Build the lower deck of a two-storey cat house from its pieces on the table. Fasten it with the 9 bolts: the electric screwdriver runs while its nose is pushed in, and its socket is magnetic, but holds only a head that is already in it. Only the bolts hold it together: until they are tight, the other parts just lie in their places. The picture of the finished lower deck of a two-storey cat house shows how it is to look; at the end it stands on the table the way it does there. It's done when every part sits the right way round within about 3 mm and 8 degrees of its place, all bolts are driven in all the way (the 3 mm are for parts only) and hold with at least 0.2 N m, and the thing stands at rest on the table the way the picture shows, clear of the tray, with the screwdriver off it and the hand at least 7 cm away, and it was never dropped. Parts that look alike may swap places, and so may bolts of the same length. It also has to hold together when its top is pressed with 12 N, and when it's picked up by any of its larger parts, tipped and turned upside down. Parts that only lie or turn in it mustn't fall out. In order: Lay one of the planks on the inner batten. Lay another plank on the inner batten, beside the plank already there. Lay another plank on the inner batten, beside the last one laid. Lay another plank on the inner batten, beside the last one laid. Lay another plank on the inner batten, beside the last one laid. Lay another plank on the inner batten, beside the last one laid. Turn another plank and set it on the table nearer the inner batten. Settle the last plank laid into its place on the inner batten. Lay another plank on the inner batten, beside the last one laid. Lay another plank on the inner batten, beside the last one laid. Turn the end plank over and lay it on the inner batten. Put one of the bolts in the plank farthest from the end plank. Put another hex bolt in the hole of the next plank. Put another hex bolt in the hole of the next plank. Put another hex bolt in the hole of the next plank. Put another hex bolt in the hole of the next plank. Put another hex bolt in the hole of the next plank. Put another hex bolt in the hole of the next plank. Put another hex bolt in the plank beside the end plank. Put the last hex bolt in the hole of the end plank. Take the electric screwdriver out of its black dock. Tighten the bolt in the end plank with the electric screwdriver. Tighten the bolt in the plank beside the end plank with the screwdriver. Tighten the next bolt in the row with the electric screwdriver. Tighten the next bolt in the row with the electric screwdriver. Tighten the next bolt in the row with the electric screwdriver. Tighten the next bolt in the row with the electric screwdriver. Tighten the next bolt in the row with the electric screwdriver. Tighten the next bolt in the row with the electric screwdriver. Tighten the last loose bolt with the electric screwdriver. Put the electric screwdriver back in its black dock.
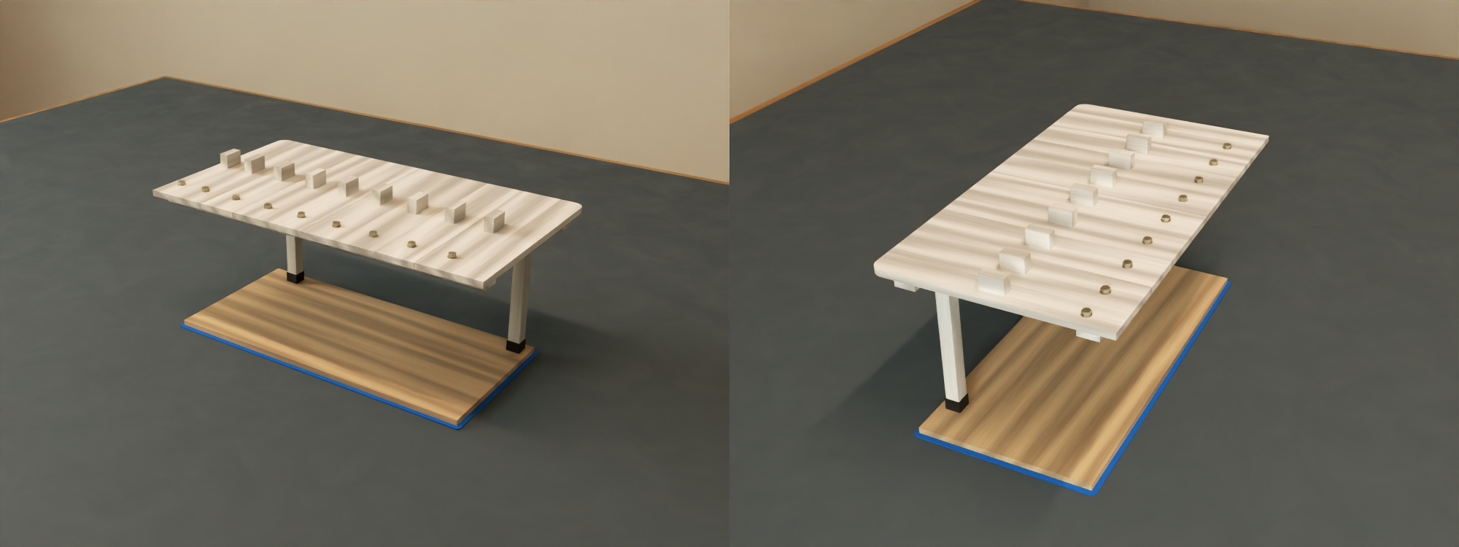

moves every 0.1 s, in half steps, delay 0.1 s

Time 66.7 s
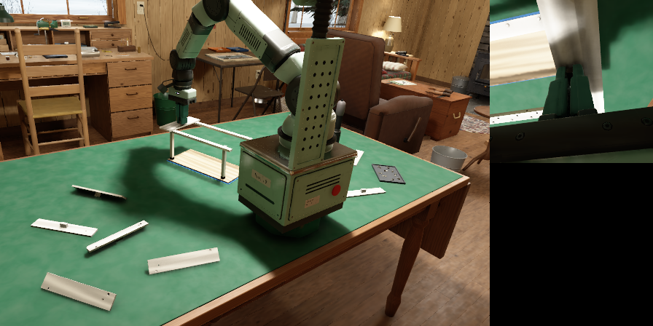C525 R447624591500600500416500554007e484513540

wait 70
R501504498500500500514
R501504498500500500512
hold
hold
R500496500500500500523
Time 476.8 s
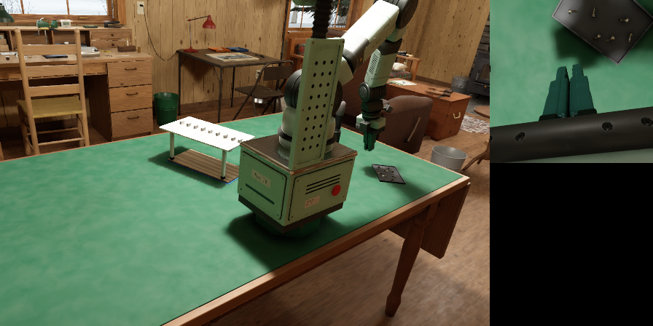C525 R627635587519598507564494423006e604508542

R405482507479560500500
R405486507479560500500
R406488505479560500500
R405486507478560499500
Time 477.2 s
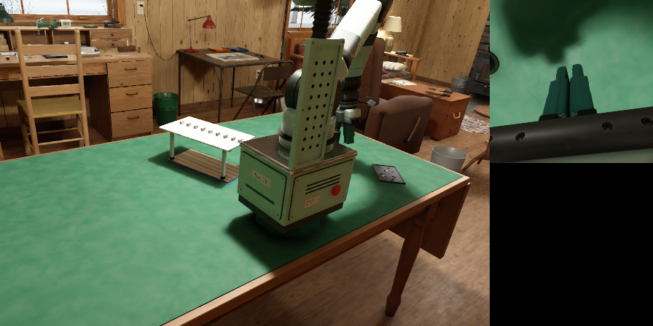C525 R605630588516597482519479404006e592505553

R407486508477558496500
R408488506477558496500
R405488507474558497500
R405488512472558496500
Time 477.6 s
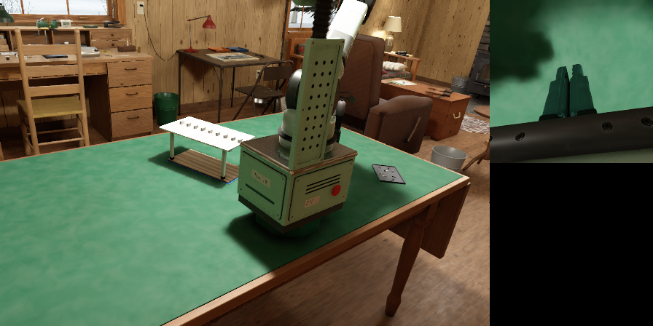C525 R584627590506592461475464410006e583508561

R405488514473556494500
R407486515472554494500
R407482515471554495500e477536533
R404480516469554494500
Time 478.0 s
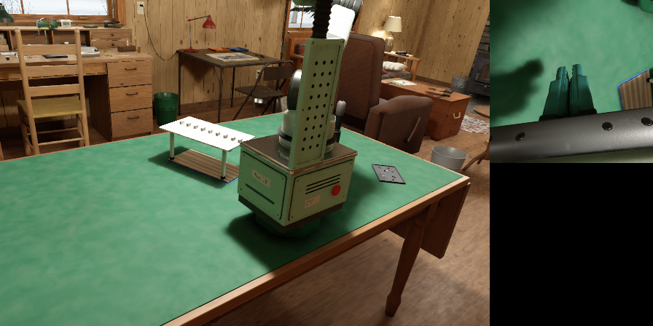C525 R564624593490582443441449437006e575515570

R401476519467554493500
R402474521464552494500
R399472522463552493500
R401472519463550493500
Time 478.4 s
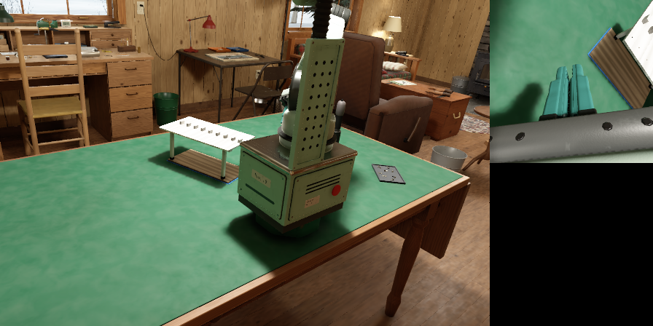C525 R543619597470567433421443479006e569522577

R397472521460548494500
R396472523459548496500
R396474523458546497500
R393476524455546498500
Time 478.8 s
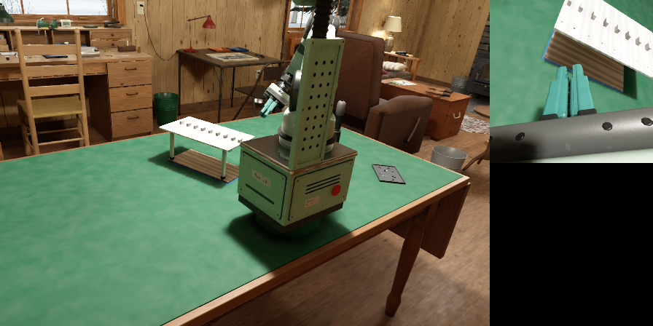C525 R520613601448549430418448525006e562530581

R391476524453544499500
R392478523453542499500
R391484520453538502500
R389488515452538504500
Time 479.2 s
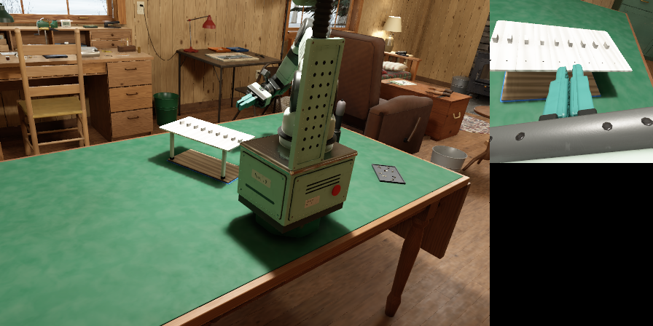C525 R497608606427526437432465564006e557537585

R386494508451536505500e483536511
R393504503453530506500
R399516497460524506500
R406528489472518505500
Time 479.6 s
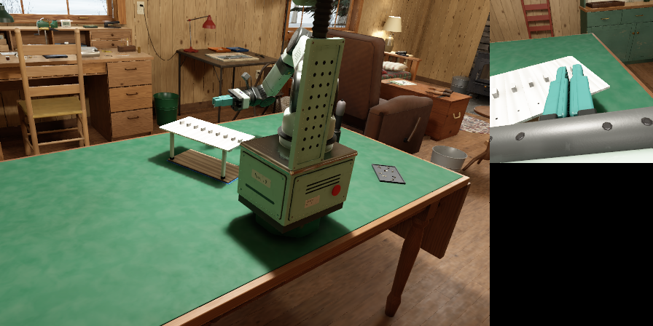C525 R473607607413502450450490586006e552545587

R422534484482512504500
R440538485
R463534489498504499500
R482528492
